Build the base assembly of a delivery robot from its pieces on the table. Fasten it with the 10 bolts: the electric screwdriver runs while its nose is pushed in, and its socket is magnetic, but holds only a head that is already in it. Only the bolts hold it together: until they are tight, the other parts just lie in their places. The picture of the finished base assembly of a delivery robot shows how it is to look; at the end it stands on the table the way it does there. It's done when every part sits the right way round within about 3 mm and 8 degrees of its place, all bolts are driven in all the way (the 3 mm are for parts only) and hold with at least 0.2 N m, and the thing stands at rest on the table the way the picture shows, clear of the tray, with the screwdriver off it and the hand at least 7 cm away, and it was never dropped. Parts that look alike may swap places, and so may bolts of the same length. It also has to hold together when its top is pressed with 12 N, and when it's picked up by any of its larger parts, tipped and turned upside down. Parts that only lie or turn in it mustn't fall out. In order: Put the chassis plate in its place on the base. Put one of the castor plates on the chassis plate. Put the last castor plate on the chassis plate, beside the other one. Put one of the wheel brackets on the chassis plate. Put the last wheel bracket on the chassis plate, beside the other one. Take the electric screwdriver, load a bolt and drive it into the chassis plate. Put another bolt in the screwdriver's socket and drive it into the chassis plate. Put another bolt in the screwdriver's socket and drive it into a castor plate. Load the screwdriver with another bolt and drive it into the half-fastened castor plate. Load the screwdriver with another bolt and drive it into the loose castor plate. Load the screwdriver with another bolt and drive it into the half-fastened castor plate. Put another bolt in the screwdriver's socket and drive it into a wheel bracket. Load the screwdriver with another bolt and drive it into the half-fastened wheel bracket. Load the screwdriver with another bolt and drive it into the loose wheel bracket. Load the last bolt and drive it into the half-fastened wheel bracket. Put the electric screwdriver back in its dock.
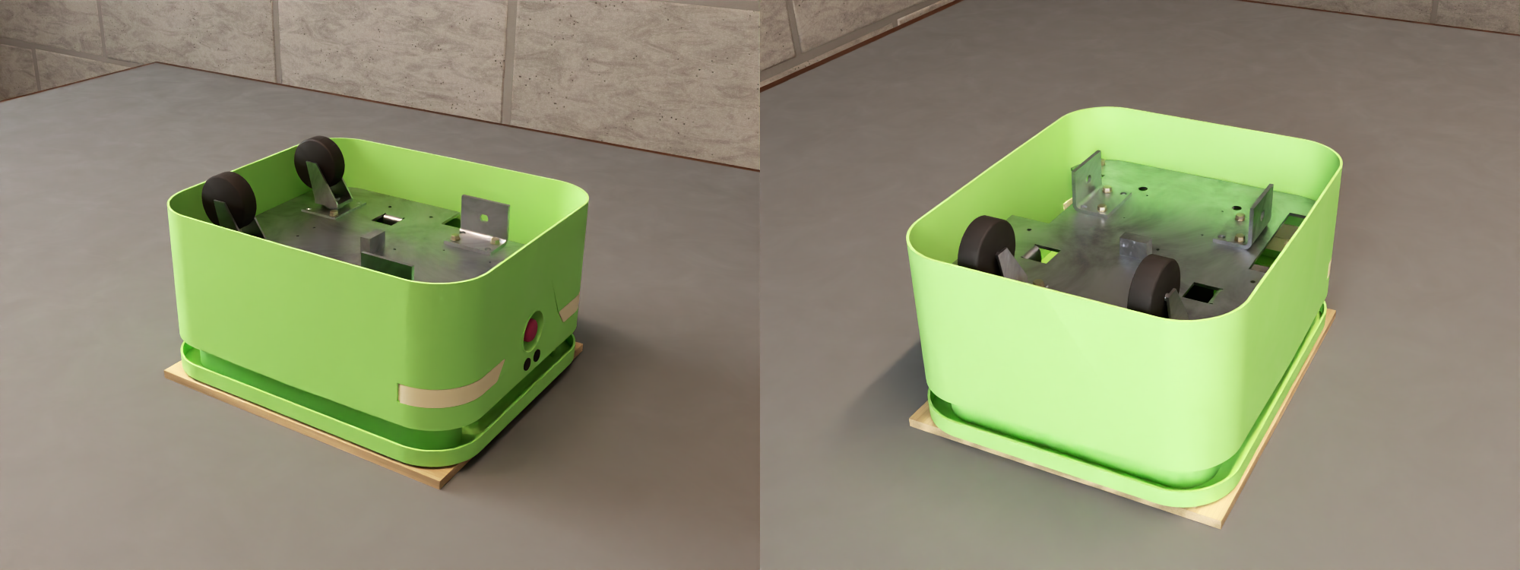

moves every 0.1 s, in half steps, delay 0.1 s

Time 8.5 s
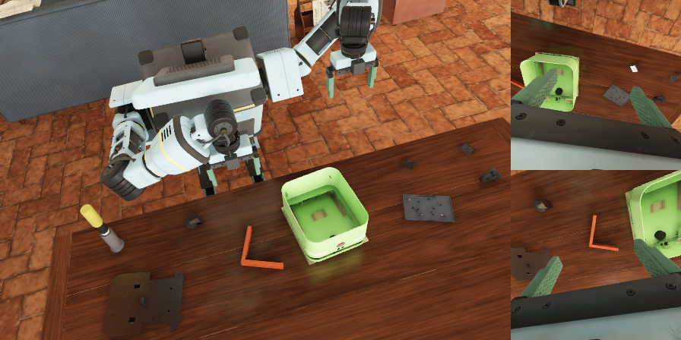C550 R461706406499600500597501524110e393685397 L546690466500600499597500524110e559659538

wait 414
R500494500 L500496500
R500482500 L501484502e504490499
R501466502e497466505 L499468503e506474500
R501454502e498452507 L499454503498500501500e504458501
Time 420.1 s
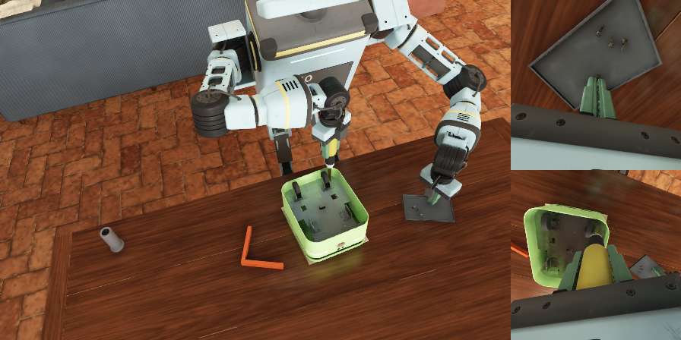C550 R528721436499600500573501569036e453659421 L610779424500600500443500582002e642718494

R499510498
hold
R501510497
R502510499
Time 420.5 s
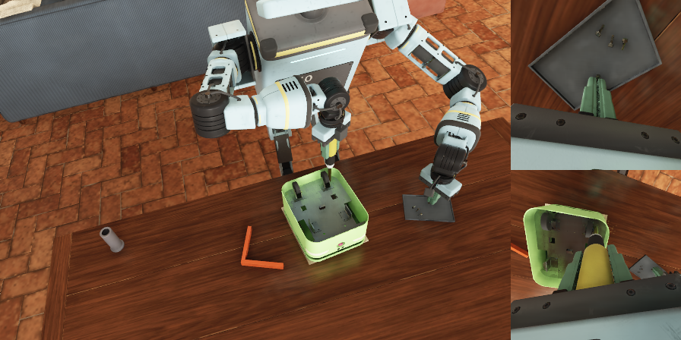C550 R528721435499600500573500569036e453659421 L610779424500600500443500582002e642718494

hold
R501510502499502498500
hold
R498510501
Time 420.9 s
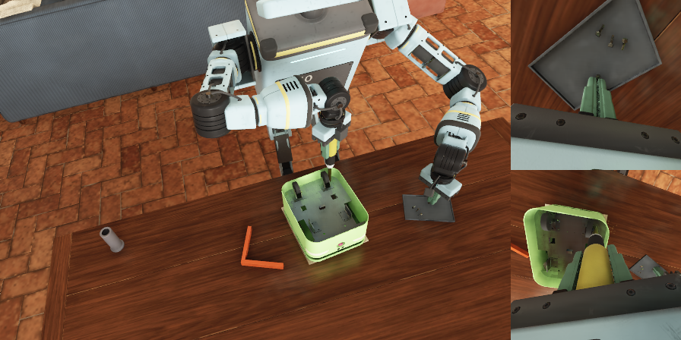C550 R528721436499600500573501568036e453659421 L610779424500600500443500582002e642718494

R497510499
R497510497
R499510496
R501510497
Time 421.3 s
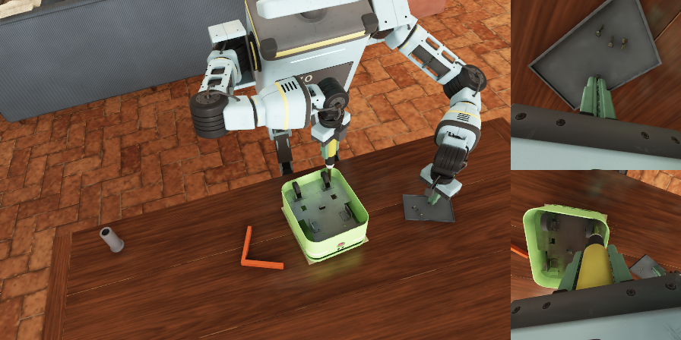C550 R528721435500600500573500568036e452659421 L610779424500600500443500582002e642718494

R503510497498502501500
R504510499
R503510501
R501510502
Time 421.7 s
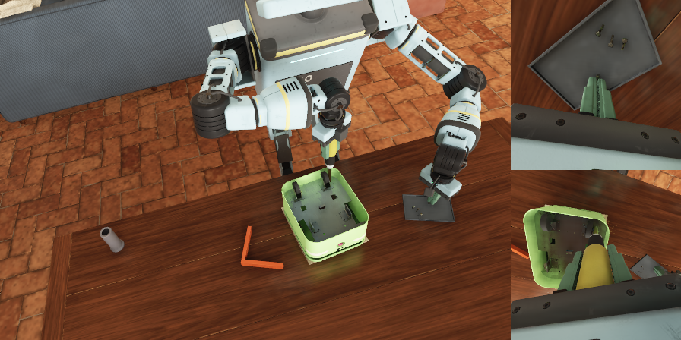C550 R528721435499600500574501567036e453660421 L610779424500600500443500582002e642718494

R499510503
R498510501
R497510499
R497510497502502499500
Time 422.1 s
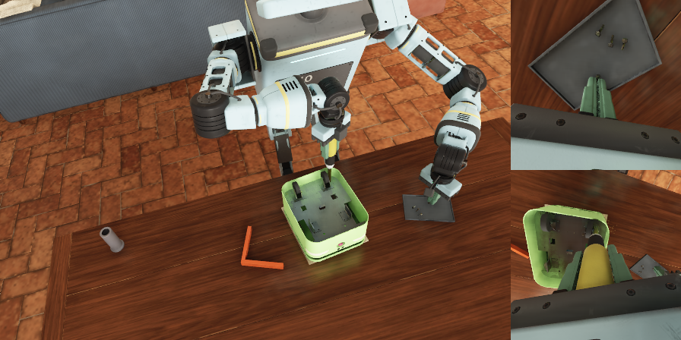C550 R528722436500600499574501567036e453659421 L610779424500600500443500582002e642718494

R499510496
R501510497
R502510499
hold
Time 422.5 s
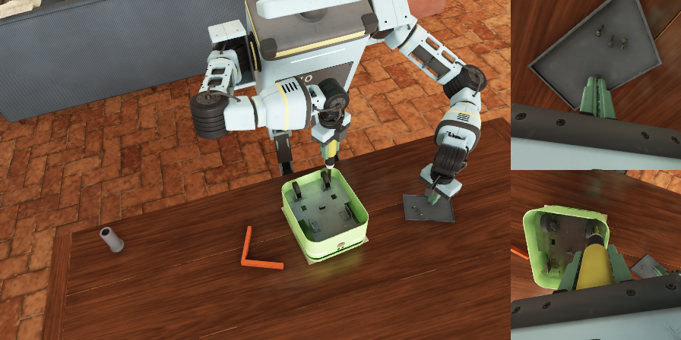C550 R528722435499600500575500567036e453660421 L610779424500600500443500582002e642718494

R500510500
hold
hold
R500510500500502500500
